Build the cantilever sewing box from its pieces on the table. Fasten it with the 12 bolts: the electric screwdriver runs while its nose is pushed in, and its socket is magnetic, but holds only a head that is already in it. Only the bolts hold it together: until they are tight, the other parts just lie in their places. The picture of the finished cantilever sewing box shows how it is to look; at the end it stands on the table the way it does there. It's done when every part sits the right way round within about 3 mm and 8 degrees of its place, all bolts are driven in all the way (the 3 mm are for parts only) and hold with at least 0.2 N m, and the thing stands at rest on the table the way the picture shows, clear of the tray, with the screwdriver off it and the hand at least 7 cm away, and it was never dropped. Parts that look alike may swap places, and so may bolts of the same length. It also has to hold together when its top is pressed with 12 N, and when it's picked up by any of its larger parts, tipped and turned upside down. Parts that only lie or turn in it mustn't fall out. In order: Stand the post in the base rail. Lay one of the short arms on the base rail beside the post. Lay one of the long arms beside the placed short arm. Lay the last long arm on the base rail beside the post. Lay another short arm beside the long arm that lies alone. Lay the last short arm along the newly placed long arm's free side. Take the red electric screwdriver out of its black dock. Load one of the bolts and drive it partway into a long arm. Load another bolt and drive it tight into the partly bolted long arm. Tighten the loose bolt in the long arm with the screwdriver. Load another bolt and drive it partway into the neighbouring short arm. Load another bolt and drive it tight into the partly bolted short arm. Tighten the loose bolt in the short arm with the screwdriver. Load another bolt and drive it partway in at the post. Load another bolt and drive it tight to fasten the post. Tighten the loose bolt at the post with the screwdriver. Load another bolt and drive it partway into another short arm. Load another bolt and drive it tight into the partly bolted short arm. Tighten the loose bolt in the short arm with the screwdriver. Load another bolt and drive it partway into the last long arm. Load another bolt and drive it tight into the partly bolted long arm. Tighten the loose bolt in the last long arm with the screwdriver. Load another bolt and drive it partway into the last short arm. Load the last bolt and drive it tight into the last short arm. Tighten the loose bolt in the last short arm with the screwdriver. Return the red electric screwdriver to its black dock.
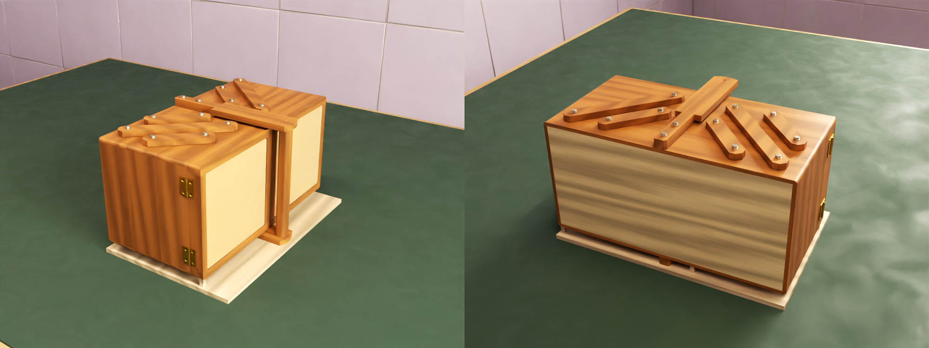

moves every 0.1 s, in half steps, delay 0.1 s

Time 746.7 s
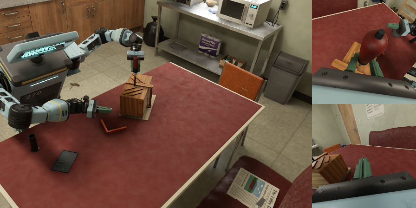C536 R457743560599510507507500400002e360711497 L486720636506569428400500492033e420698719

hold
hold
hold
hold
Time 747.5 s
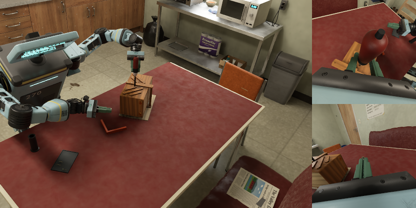C536 R457743560599510507507500400002e360711497 L486720636506569428400500492033e420698719

hold
hold
hold
hold
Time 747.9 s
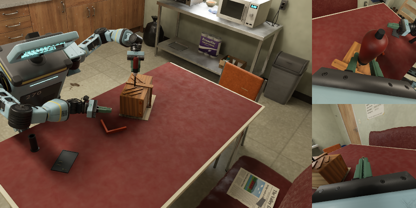C536 R457743560599510507507500400002e360711497 L486721636506569427400500492033e420698719

hold
hold
hold
L500508500
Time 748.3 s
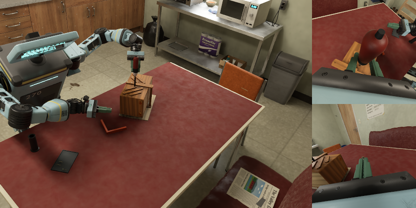C536 R457743560599510507507500400002e360711497 L486721636506569427400500492033e420698719

hold
L500508500
hold
L501508498
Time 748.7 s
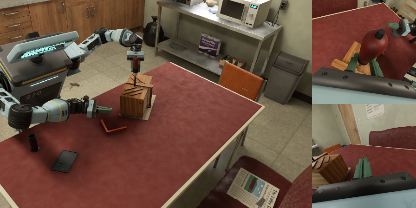C536 R457743560599510507507500400002e360711497 L486721636506569427400500492033e420698719

hold
L501508498
hold
hold
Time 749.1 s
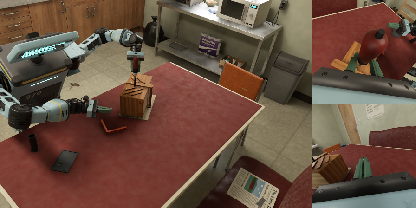C536 R457743560599510507507500400002e360711497 L486721636506569428400500492033e420698719

L501508498
hold
L501510498
hold
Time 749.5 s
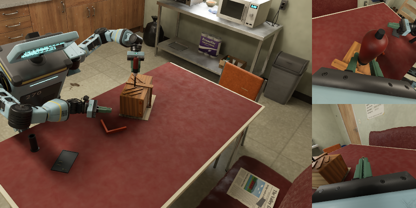C536 R457743560599510507507500400002e360711497 L486721636506569428400500492033e421698719

hold
hold
hold
hold
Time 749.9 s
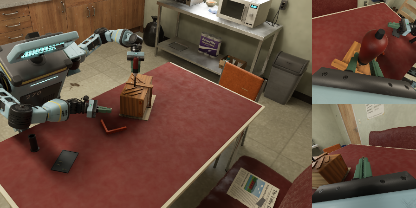C536 R457743560599510507507500400002e360711497 L486721636506569428400500492033e421698719

hold
hold
hold
hold
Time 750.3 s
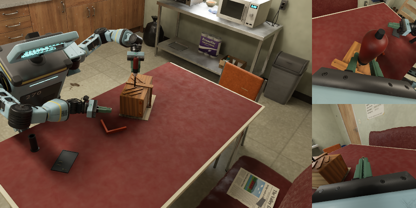C536 R457743560599510507507500400002e360711497 L486721636506569428400500492033e420698719

L501508498
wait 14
L503500499
L503490499
L503482499
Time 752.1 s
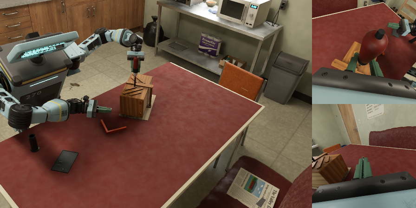C536 R457743560599510506507500400002e360711497 L486720636505569428400500493033e421698719

L501468498
L496454488500502500500
L492450469503506503500
L490460441507508505500
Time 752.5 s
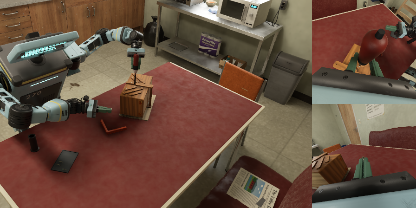C536 R457743560599510506507500400002e360711497 L486713634504570429400499494033e423698717

L488474419509510505500
L483482408509510505500
L479486409509510504500
L474490409508508501500e585556410
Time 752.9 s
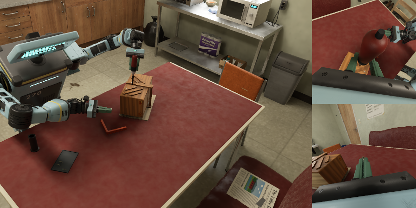C536 R457743560599510506506500400002e360711497 L483708619497574433400496500033e440705706

L473490408506506500500
L469488407505504498500e560524409
L469486407
L468482409500498496500
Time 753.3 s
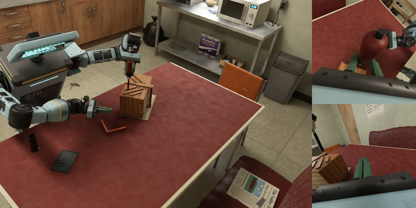C536 R457744560599510506507500400002e360711497 L477706596494578438400496504033e457714686

L466484408498496495500
L461486411495496496500
L457484411491494495500
L454486412489492496500
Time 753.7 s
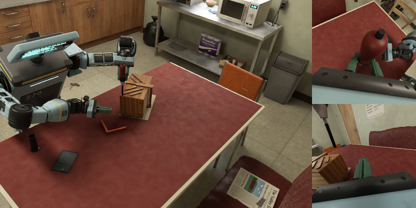C536 R457743560599510506507500400002e360711497 L469703576499577437400499501033e464715668

L454492418485492499500
L457506432485492501500
L462520447487492501500
L476526472491494501500
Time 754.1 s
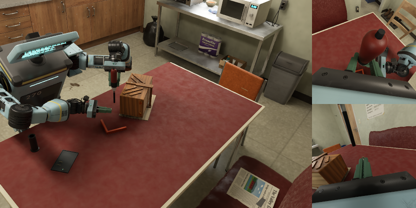C536 R457743559599510506507500400002e360711497 L459703559504571429400500495033e467716655

L490526492
L499516502
hold
hold
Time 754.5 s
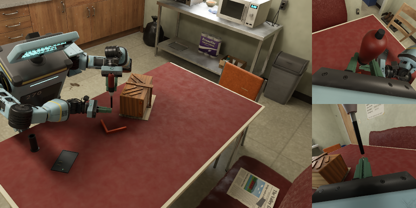C536 R457743560599510507507500400002e360711497 L457708557505569428400500493033e466719655

hold
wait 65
R500494500
R502490501
R502488501
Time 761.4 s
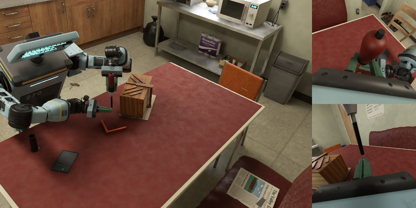C536 R457743560599510507507500400002e360711497 L457708557505569428400500493033e466719655

R502488501
R500488500
R501488498
R503486499
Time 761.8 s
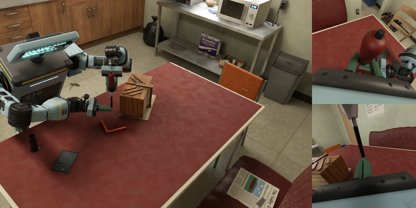C536 R457741560599511507507500400002e360709497 L457707557505569427400500493033e466719655

R503484499
R500486500
R499488502
hold
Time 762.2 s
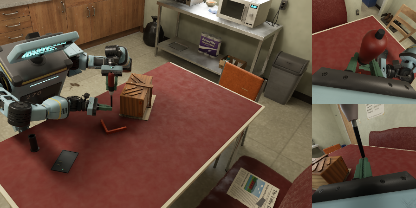C536 R458739559599512507507500400002e360708497 L457706557505568427400500493033e466719655

R498494499
R499494497
R501494498
R502500501
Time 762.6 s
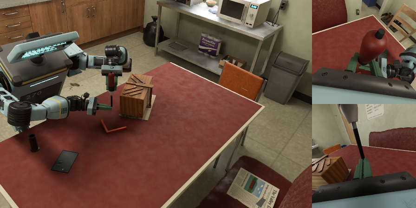C536 R458738559599511506506500400002e360707497 L457706557505568427400500493033e466719655

R500504500
R500506500
R498506499e502502501
L498504499e499496502
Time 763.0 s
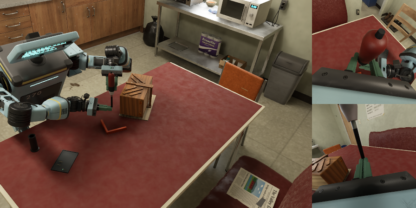C536 R458740559599511506507500400001e360708497 L457707557505569427400500493033e466719655

hold
hold
R499506502
hold
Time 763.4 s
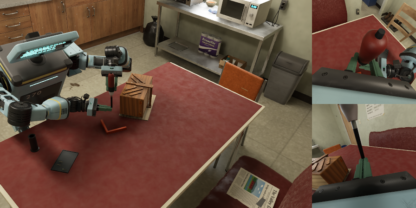C536 R457740559599511507507500400001e360708497 L457707557505569428400500493033e466719655

hold
hold
hold
hold
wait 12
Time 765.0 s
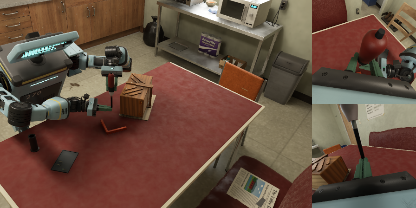C536 R457740559599510506507500400001e360708497 L457707557505569428400500493033e466719655

hold
hold
hold
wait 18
R500500500500500500514
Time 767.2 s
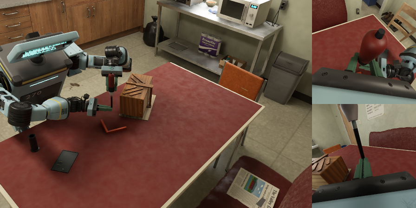C536 R457740559599510506507500400002e360708497 L457707557505569428400500493033e466719655

R500500500500500500509
hold
R492504499
R477508498
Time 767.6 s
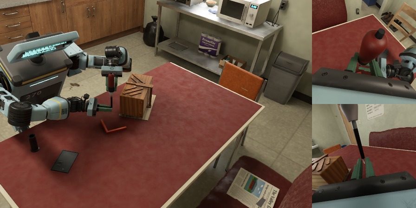C536 R457740559599510506507500400011e360708497 L457708557505569428400500493033e466719655

R465520480511506504500 L500490500
R459532455529518513500 L500476500
R462538430546528520500 L512466513503502499500
R467540411559538524500 L532462534507502498500
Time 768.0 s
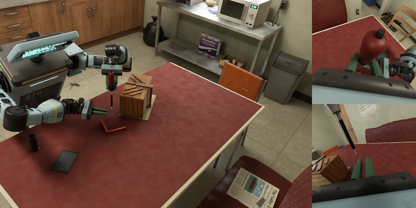C536 R450745553599516500497515401011e356712493 L457704557505569428400500493033e467718654

R470542403567546525500e453534465 L550468553511504500500
R468542409568550524500 L557484569512504502500
R464544414567552521500 L558498578509504504500
R458546418566554518500 L554506578507502503500
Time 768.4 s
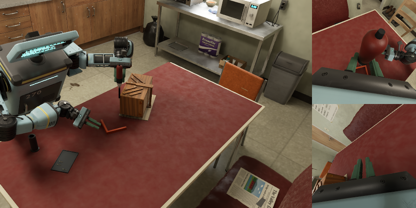C536 R443755532590539480460556428011e346720485 L468700570502575434400500496033e466713659

R456544424562556517500e466532483 L550504577506502502500
R453542431560560516500 L549502579504502501500
R452540439558562516500 L548502582501502503500
R452538446556564515500 L545502583e475494565
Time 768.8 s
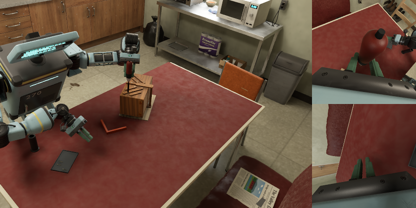C536 R434763518574560470434571476011e337728481 L478701585500577436400498498033e463714671

R447538452555566514500e476526495 L542506586497500501500
R443534459551566513500 L539506589496498500500
R442528465549568512500 L534506590494496500500
R444530472547572516500 L531510587492496499500
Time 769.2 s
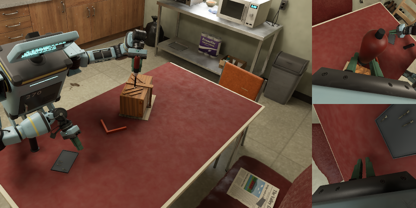C536 R421772506548582469433557547011e332734480 L489702607499575434400497498033e456713687

R444528479545574517500 L528512590493496497500
R440526488541574516500e485522501 L523516592491496496500
R436524495539574517500 L516524583491496496500
R435524501538574519500 L511534566493496495500
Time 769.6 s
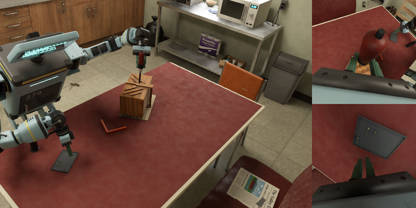C536 R408778502523595479469527591011e328740480 L495706626502571429400498495033e442706704

R444528507535572520500e484512498 L507536537497496497500
R455536511531566520500e486504497 L504532512
R471538508522546515500 L501522498
R486538503510522508500
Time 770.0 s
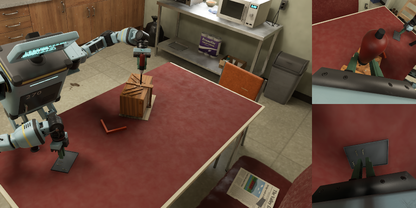C536 R397785504502600498517502599011e324743480 L496713633505569428400500493033e432700712

R496524500
L499498502
R500502500
hold
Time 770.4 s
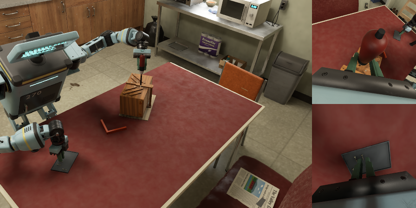C536 R396789504500600500522500598011e323746481 L496714633505569428400500493033e432700712

hold
hold
hold
hold
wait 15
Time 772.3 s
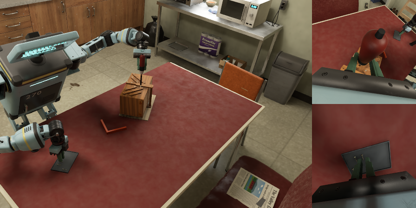C536 R396789504500600500522500598011e323746481 L496714633505569428400500493033e432700712

hold
hold
hold
hold
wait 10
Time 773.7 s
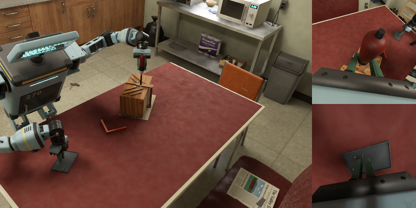C536 R396789504500600500522500598011e323746481 L496714633505569428400500493033e432700712

hold
hold
hold
hold
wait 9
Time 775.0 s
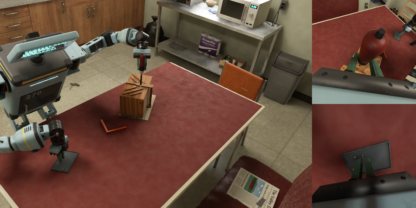C536 R396789504500600500522500598011e323746481 L496714633505569428400500493033e432700712

hold
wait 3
R500502500 L503500499
R498504499 L505500498
R498506499500498500500 L506502500
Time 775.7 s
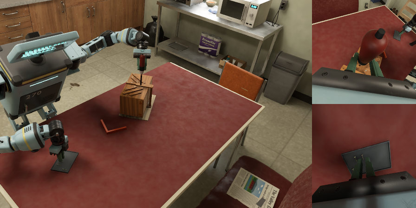C536 R396789504500600500522500598011e323746481 L496714633505569428400500493033e432700712

R499506497 L506504502
R499506497500498500500 L504504501
R499506497500496500500 L502502501498500499500
R499506497 L500502500
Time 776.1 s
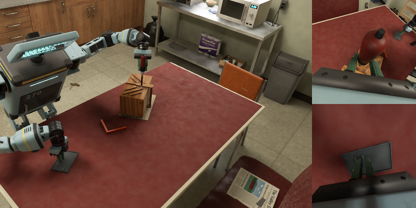C536 R395791504500600500521500598011e322746481 L497715633505569428400500493033e433700712

L500502500
R500504500 L501502498
L503502499
R500502500
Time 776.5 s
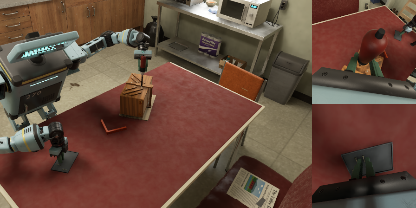C536 R395792503500600500519500598011e322747481 L497716632505568427400500493033e432700712

R500502500 L501502503
R500504500 L499502502
L497500501
L496500500
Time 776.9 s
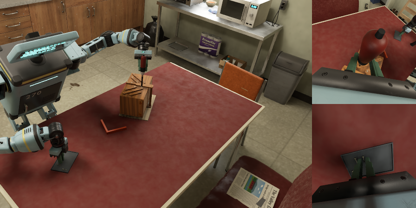C536 R395792503500600500519500598011e322747481 L498716633505568427400500493033e432700712

R500502500 L496502499
L499500497
L500500496
R500502500 L501500496
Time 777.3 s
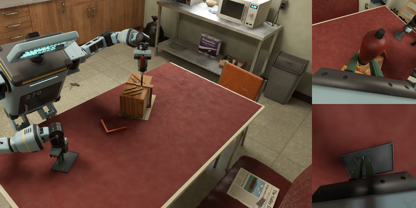C536 R395793503500600500519500598011e322747481 L497716632506568427400501493033e432700712

R500504500 L503500499
R500504500 L501502503
R500504500
R500504500 L499504502
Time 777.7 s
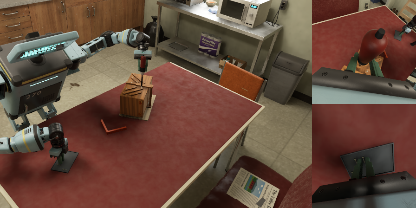C536 R395793503500600500519500598011e322747481 L497716632505568427400500493033e432700712

R500504500
hold
R500502500 L500504500
hold
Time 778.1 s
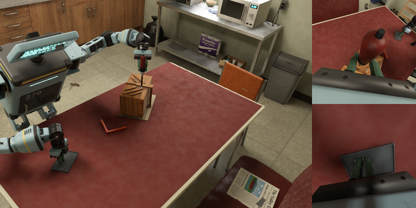C536 R395794503500600500519500598011e322748481 L497716633505568427400500493033e432700712

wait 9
L501498498
L499492497
L494490498
L491488501
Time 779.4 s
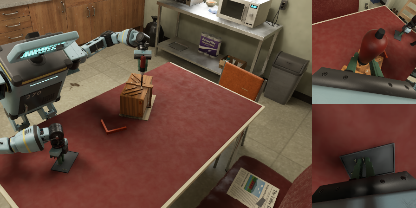C536 R395794503500600500519500598011e322748481 L497716632505569427400500493033e432700712

L492490503498500499500
hold
hold
hold
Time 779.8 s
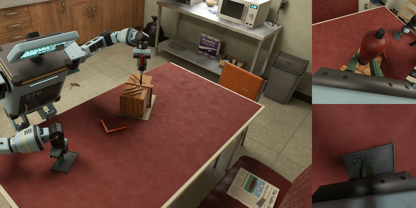C536 R395794503500600500519500598011e322748481 L496714633505568427400500493033e431700713

hold
hold
hold
hold
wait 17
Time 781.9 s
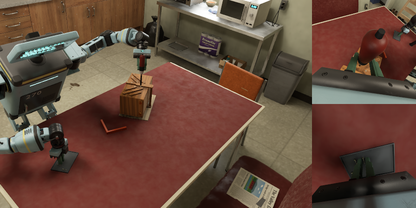C536 R395794503500600500519500598011e322748481 L496714633505568427400500493033e431700713

hold
hold
hold
hold
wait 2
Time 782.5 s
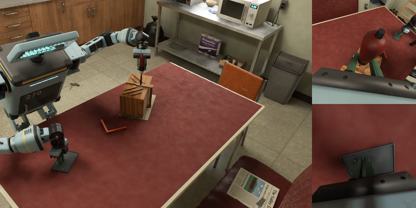C536 R395794503500600500519500598011e322748481 L496714633505568427400500493033e431700713

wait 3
L502500501
L504502500
L506504500
L506504502
L504504501
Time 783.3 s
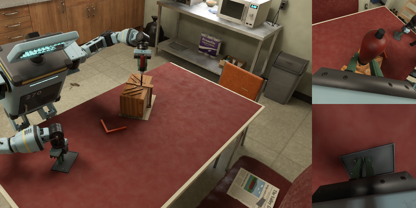C536 R395794503500600500519500598011e322748481 L497715633505568427400500493033e432700712

L500504500
L500504500
L499502502
L501504503
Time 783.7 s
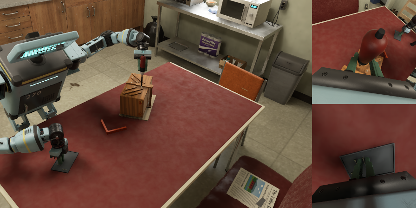C536 R395794503500600500519500598011e322748481 L497716633505568427400500493033e432700712

hold
hold
L498502499
L496502499
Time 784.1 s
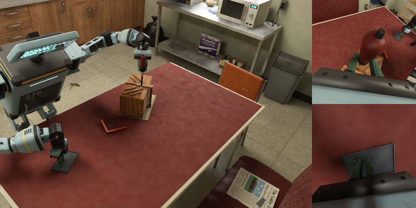C536 R395794503500600500519500598011e322748481 L497716633505568426400500493033e431700713

L497502497
L500502496
L503502497
hold
